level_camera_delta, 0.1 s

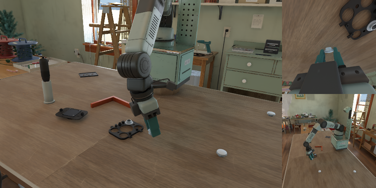R 49 360 604, 29 95 9, -32 0 95, 30. Camera 414, 1 37 93, 100 -3 0

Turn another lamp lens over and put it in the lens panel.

R472500494493496519495
